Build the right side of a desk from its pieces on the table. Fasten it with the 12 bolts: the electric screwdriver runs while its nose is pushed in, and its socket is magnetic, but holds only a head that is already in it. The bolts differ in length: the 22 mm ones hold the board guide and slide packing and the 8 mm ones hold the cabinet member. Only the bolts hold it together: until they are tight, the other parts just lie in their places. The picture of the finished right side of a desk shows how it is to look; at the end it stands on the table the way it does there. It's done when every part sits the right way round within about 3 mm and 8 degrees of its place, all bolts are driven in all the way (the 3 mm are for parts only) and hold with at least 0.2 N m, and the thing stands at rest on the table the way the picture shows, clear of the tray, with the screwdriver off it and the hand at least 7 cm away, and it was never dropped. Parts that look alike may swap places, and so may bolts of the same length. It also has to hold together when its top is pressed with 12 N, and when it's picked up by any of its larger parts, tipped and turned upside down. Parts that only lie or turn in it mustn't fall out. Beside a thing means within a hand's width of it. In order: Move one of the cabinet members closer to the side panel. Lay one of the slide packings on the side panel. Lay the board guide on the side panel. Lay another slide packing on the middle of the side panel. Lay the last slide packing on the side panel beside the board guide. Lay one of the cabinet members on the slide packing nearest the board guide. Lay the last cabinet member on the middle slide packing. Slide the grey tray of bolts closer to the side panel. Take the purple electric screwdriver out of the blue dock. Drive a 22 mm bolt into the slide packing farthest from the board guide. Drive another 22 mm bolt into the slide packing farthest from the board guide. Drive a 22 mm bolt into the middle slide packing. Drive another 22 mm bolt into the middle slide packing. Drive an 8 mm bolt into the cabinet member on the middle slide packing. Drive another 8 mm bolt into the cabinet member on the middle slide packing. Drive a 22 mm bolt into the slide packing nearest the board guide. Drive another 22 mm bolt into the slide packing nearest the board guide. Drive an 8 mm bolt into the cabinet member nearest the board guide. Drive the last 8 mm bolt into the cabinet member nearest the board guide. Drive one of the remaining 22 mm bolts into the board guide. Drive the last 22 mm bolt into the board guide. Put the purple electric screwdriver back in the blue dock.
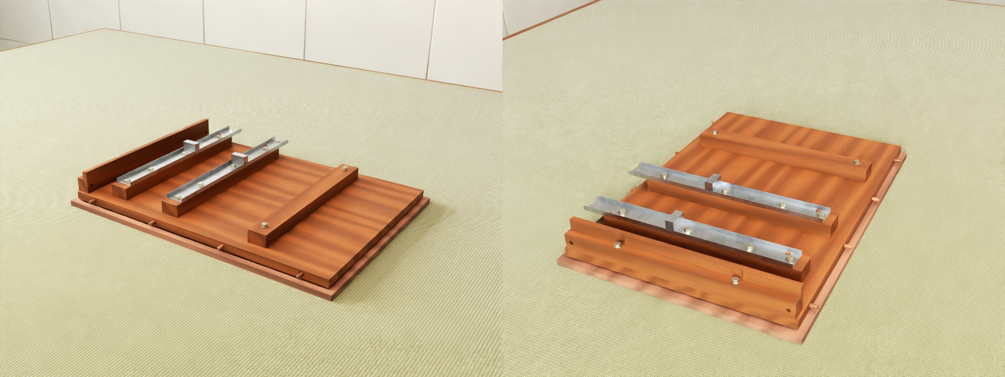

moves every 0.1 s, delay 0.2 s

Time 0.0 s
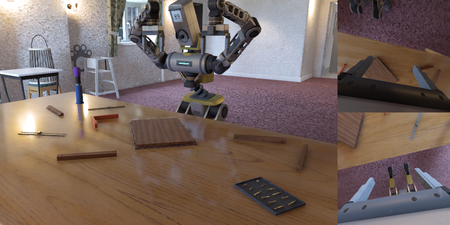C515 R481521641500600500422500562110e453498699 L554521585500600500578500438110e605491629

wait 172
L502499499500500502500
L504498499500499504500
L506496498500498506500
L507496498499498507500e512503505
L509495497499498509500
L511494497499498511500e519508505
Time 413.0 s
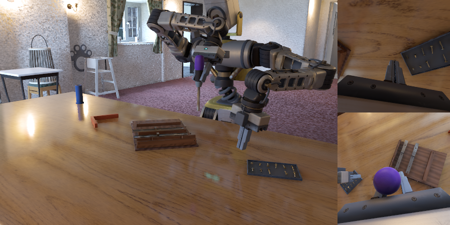C515 R528540513462587467433500575029e491485574 L557586463484598513566520428002e628533492

L488496515513466501500
L488496516514467501500
L487496517516468501500
L487497518518469501500
L486497519519470502500
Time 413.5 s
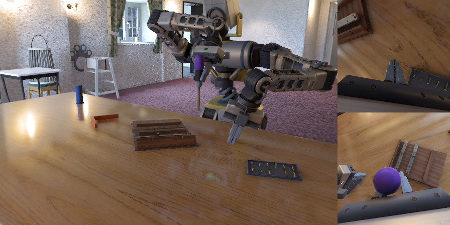C515 R528540513462587467433500575029e491485574 L550584471471593524594533487002e630535492

L485497520521472502500
L483496523524474503500e506504503
L482496526526476504500
L480496527527479506500
L478495528528482508500
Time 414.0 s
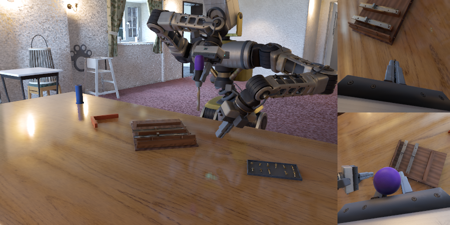C515 R528540513462587467434500575029e491485574 L542582483450577540583528549002e633538494

L477495530530485510500
L476495532530489513500
L476494531528493515500
L476492529525496517500
L481492522520497515500
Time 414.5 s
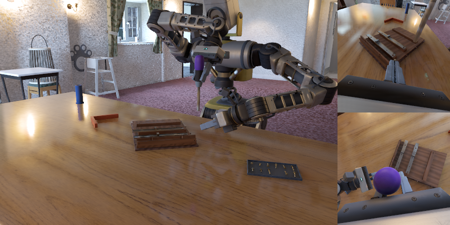C515 R528540513462587467433500575029e491485574 L529579500427536557563507577002e634550498

L487493515514498512500
L493494508508499507500e496518509
L498497503503500503500
L500499501
hold
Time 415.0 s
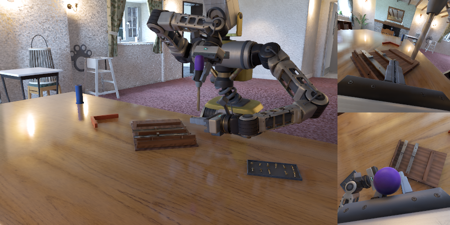C515 R528540513462587467433500575029e491485574 L522576507421508560560500580002e631561503

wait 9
L501500501
L502500502
L503500504e504503504
L505500507
L507499510e509505507
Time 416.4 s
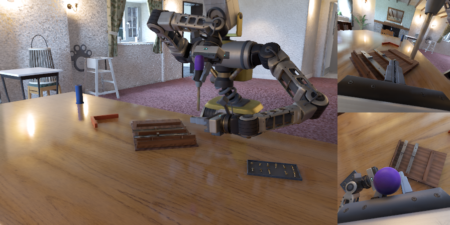C515 R528540513462587467434500575029e491485574 L523576508421508560560500580002e632561504

L509500511
L509501512
L508500512
L506500509
L505500505
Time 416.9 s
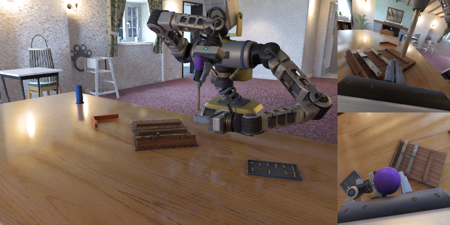C515 R528540513462587467433500575029e491485574 L527576513421509560560500580002e638562507

L503500503
hold
hold
hold
hold
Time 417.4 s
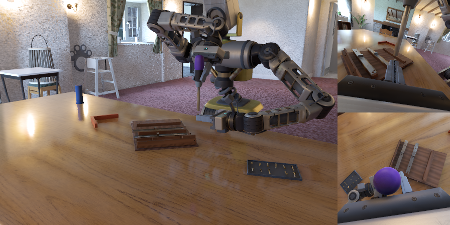C515 R528540513462587467434500575029e491485574 L529576516421508560561500580002e639562507

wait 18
L501498499
L501496498
L501496498
L501496499
L500496499
L500497499
